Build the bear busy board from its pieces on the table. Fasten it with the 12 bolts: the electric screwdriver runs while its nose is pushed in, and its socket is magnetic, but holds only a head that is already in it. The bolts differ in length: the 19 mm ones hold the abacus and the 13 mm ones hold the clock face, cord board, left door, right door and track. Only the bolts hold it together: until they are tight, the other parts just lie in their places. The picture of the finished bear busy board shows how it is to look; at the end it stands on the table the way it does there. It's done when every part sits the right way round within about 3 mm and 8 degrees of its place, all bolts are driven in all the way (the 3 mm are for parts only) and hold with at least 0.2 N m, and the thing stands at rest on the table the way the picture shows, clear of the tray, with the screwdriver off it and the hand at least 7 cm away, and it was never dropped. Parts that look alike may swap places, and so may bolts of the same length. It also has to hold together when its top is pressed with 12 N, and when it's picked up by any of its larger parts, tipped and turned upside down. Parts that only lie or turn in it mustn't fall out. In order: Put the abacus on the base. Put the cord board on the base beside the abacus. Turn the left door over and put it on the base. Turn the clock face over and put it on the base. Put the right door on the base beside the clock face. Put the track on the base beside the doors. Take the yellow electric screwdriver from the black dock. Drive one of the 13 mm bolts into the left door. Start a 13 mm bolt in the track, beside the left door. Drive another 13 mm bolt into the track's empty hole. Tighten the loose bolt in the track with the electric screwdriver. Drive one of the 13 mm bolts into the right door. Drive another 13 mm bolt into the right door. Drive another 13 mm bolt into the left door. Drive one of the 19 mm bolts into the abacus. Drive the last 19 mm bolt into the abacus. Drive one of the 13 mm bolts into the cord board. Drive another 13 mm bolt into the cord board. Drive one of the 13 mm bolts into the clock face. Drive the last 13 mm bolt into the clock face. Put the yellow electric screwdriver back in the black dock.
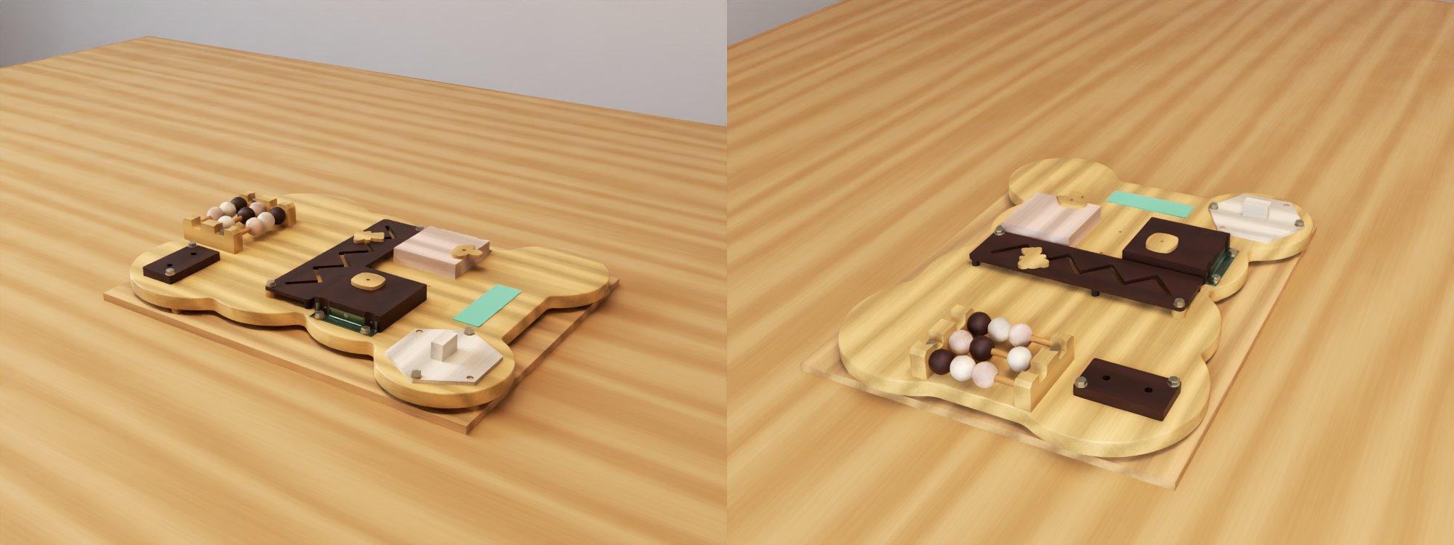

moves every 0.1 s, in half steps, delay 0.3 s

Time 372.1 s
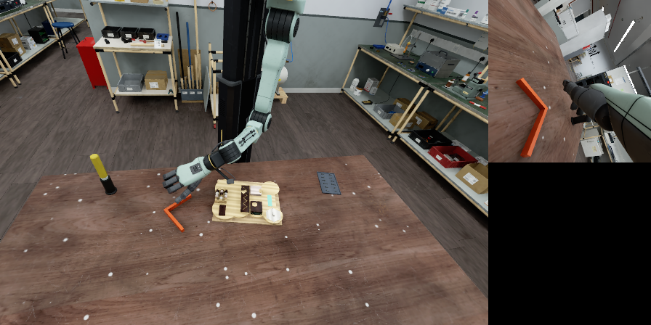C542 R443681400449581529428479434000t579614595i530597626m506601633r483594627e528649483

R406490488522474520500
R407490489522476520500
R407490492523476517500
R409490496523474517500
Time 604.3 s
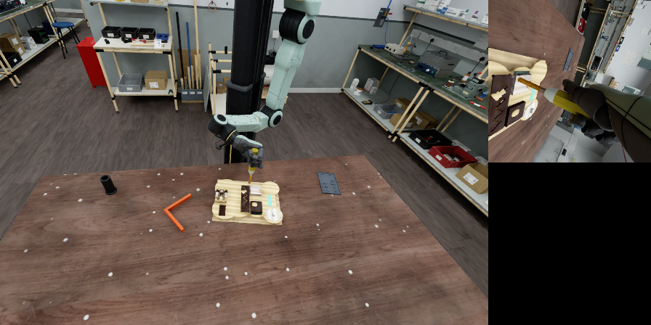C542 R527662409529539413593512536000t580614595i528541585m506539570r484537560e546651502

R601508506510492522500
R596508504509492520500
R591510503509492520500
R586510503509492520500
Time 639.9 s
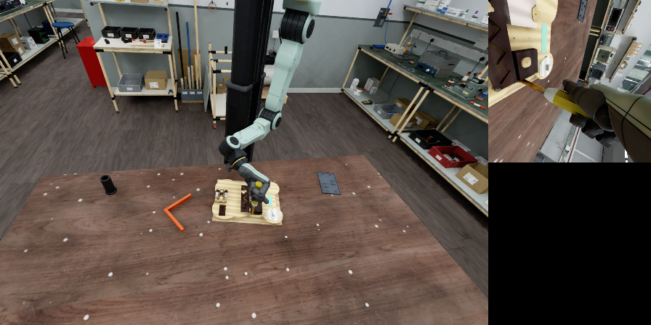C542 R523672370496540408600510500000t580614595i528541585m506539569r484537560e543649491

R506500503498488501500
R504500503497494499500
R499500503500504500500
R499498503
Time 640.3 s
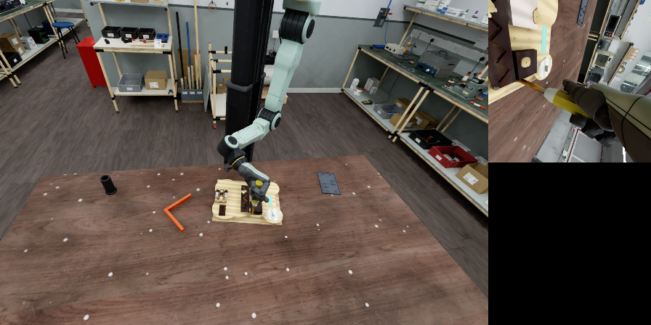C542 R524671370502539408599510507000t580614595i528541585m506539569r484537560e541649489

hold
R498494501
R498492501
hold
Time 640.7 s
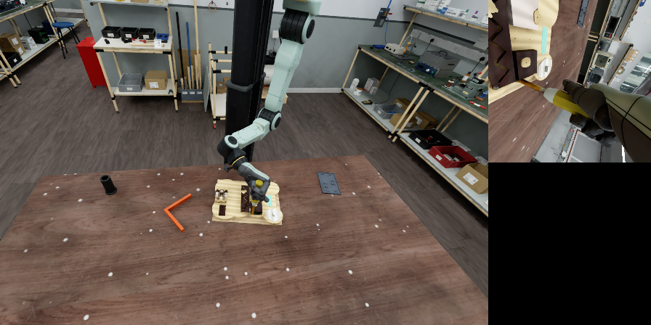C542 R524671370501538408599510505000t580614595i528541585m506539569r484537560e542649490

R501496502
hold
hold
hold
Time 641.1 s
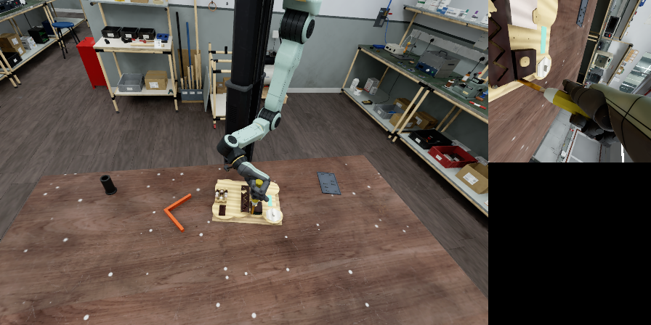C542 R524670370501538407599510505000t580614595i528541585m506539569r484537560e542649490

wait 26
R500496500
R498484501
R498470501
R499454503
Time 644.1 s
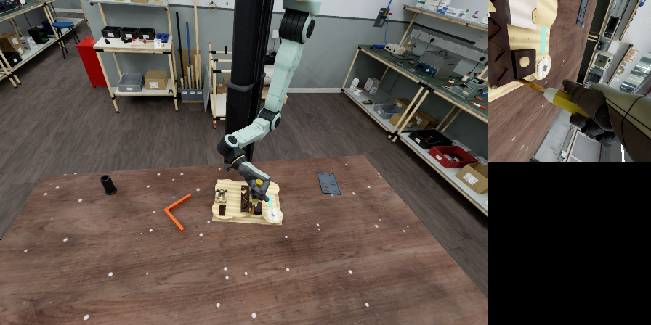C542 R524670370501538408599510505000t580614595i528541585m506539569r484537560e542649490

R499444503
R499450503
R500462500
R500478500
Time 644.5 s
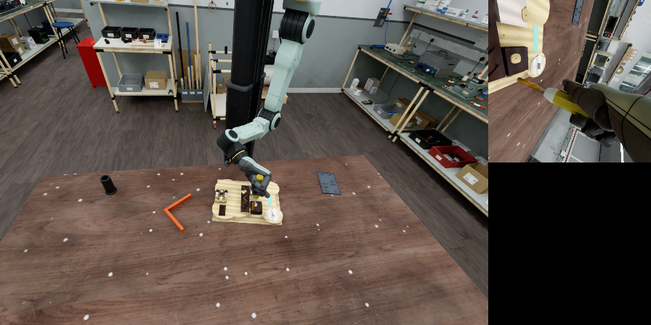C542 R523660371500538408599510505000t580614595i528541585m506539569r484537560e541649489

hold
hold
hold
hold
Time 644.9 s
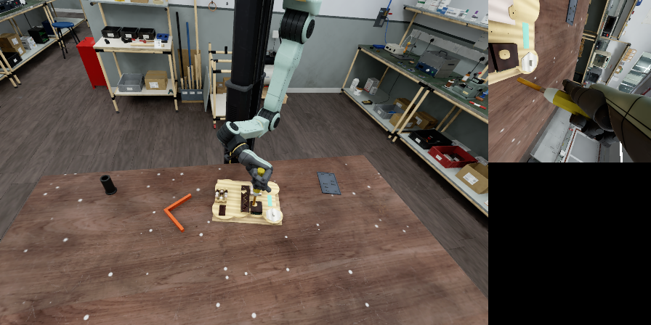C542 R523655371500538408599510505000t580614595i528541585m506539569r484537560e540648488

hold
B499500502
R507498501 B494500508
R520498498500496500500 B486500518
R530498500500494500500 B479500527
R533498502502494499500 B473499535
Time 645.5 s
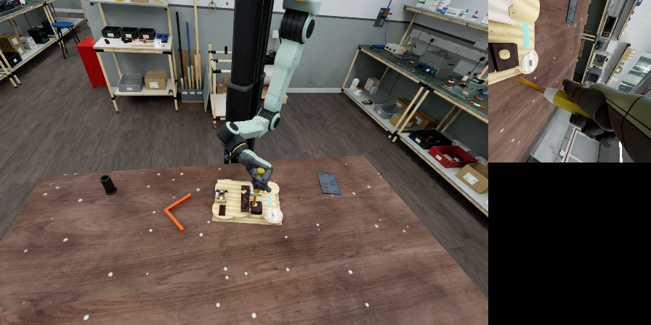C542 R524655371501538408599510505000t580614595i528541585m506539569r484537560e540648489

R534498504502492499500 B466499543
R535498506500492500500 B461498549
R528498505500494500500 B458498555
R526498506502494499500 B455498558
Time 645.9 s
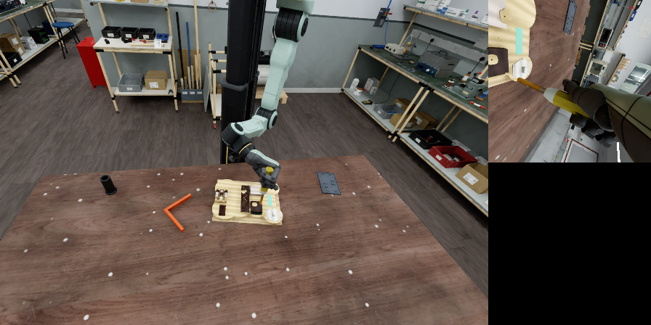C542 R537655375514538409598510519000t580614595i528541585m506539569r484537560e534649494

R520498507 B453498561
R515500506502496499500 B453497563
R511500503 B454497562
R503498501 B456498557
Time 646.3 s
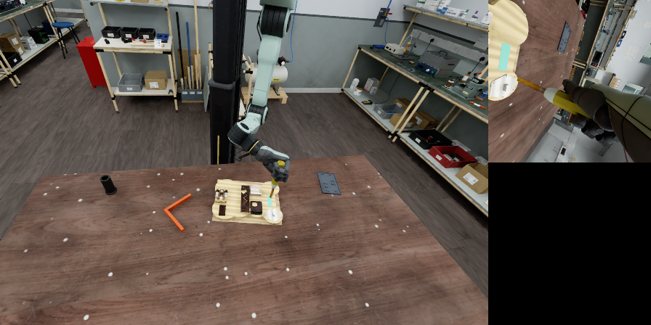C542 R550655386534538414591510540000t580614595i528541585m506539569r484537560e522649503

R491498496 B459498553
R486500492500502500500 B463498549
R485500490500504500500 B469498542
R479500487501506502500 B475499533
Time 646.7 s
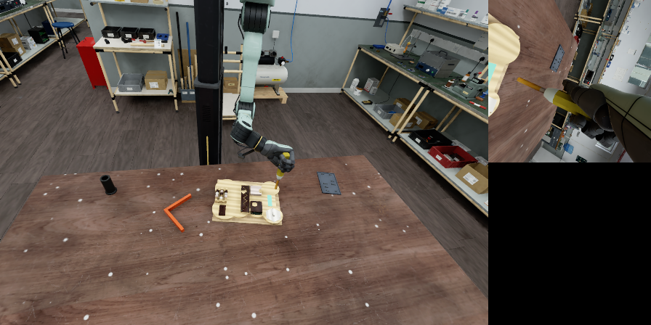C542 R557655399550538422581510557000t580614595i528541585m506539569r484537560e507649507

R473500480501508502500 B481499523
R467500477503508501500 B489499514
R467498477503508501500
R472498481501508502500 B504500503
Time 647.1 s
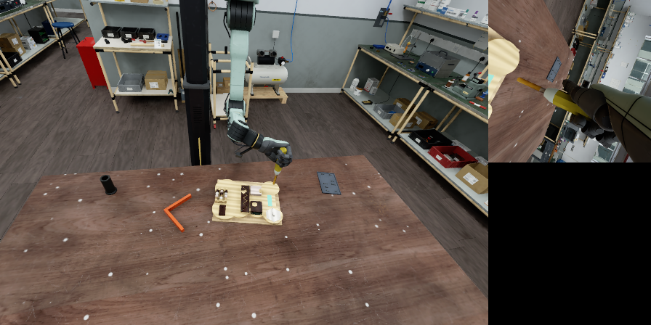C542 R556655404557538427576510564000t580614595i528541585m506539569r484537560e497649508

R483500489 B511500504
R496500497 B519500507
R506498503 B526500509
R510498506 B533500512
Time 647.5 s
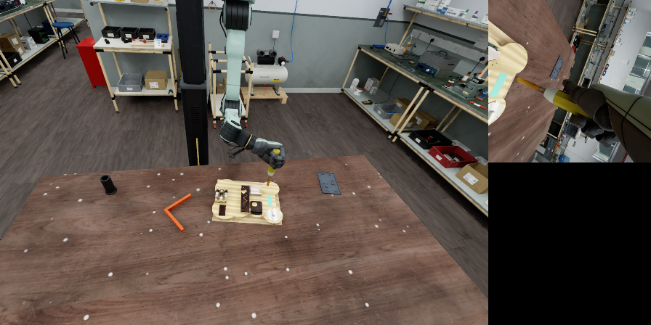C542 R549655401554538425579510561000t580614595i528541585m506539569r484537560e497648506

R510500506 B538500513
R509500504500498500500 B544501513
R506498503 B549501514
R504498503 B553501513
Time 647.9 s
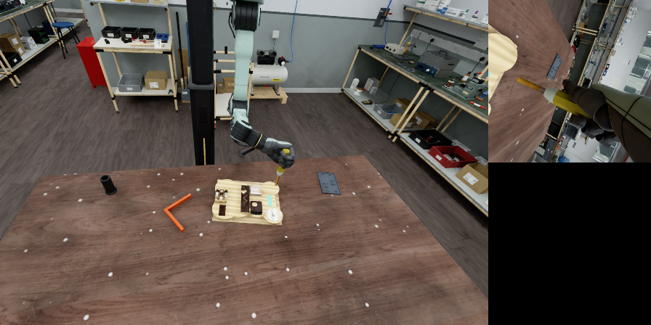C542 R565655404555538426577510563000t580614595i528541585m506539569r484537560e511648509

B556501513
B560501514
R501498502 B561501515
B562501515
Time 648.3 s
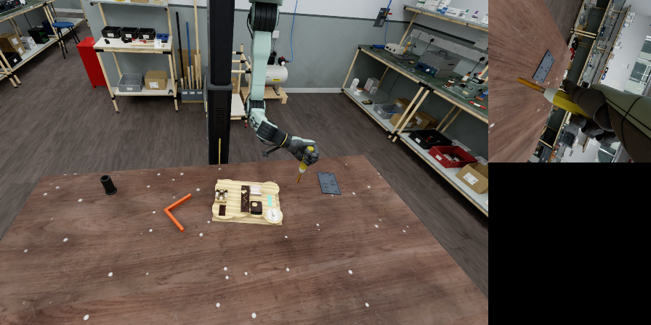C542 R594655412559538429574510566000t580614595i528541585m506539569r484537560e536648514

B562501514
B561501514
B559501513
R497498499 B556501512
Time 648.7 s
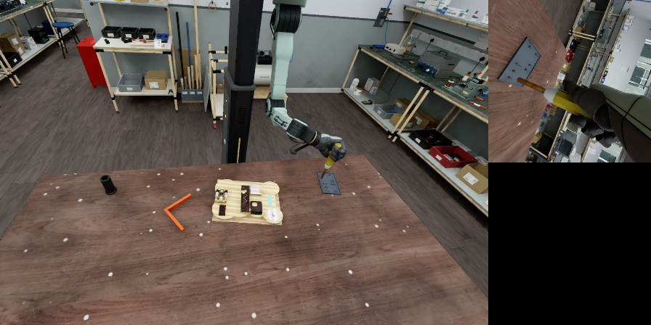C542 R626655421562538431571510570000t580614595i528541585m506539569r484537560e564648521

R495498498 B553501512
B549501511
R495498498 B544500509
R494498497 B538500507
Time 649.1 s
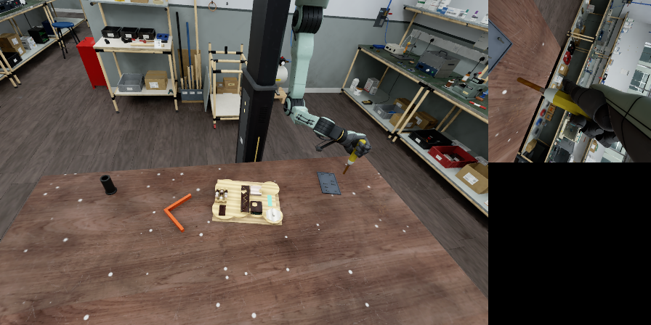C542 R656655432565538434568510573000t580614595i528541585m506539569r484537560e589648528

R494498497501502502500 B531500508
R495498498 B525500507
R493498499 B518500505
R492498498 B511500503
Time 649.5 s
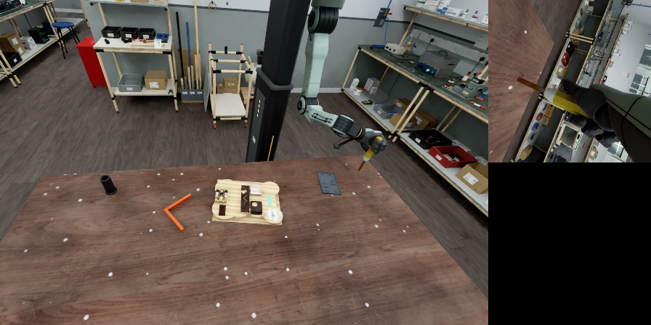C542 R677655439567538436566510574000t580614595i528541585m506539569r484537560e606648534

R490498494502502499500 B504500500
R488498491 B500500495
R483498489500502500500 B500500488
R478498485501504502500 B500500480
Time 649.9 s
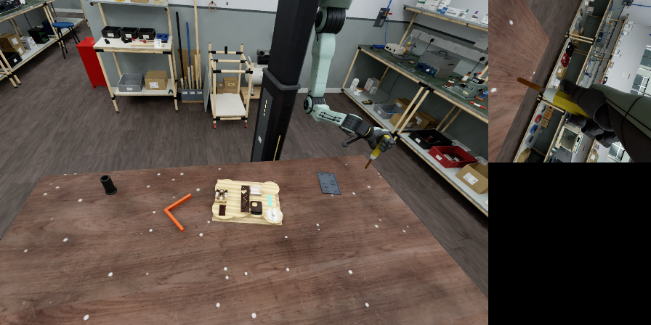C542 R684655442567538436566510575000t580614595i528541585m506539569r484537560e611648536

R477500483501506502500 B500500473
R476498481501508502500 B500500467
R475498484500506500500 B500500461
R474498487500506500500 B500500455
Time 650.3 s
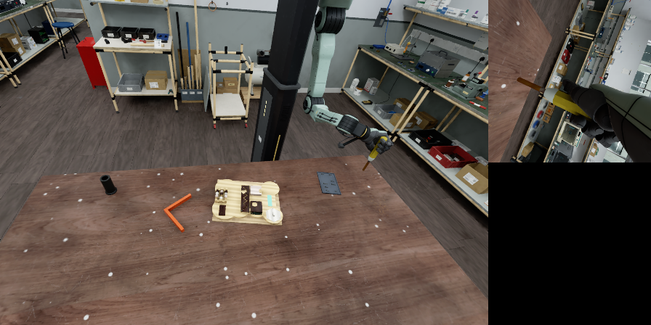C542 R675655435562538431571510570000t580614595i528541585m506539569r484537560e609648533

R475500488501506502500 B500500450
R478500489501506502500 B500500446
R482498492 B500500442
R483498494500504500500 B500500439
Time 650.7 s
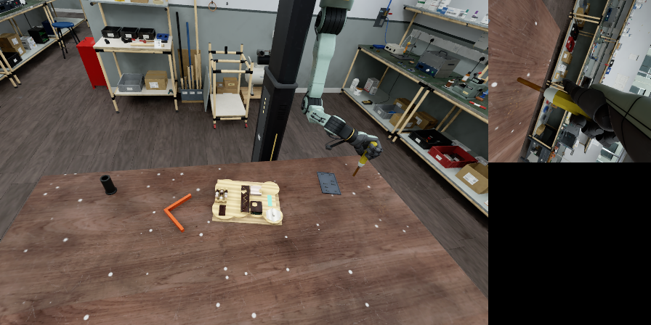C542 R653655422549538421582510556000t580614595i528541585m506539569r484537560e605648530

R484498495 B500500436
R486498499503502501500 B499500435
R490498499503502501500 B499500434
R493498499 B500500434
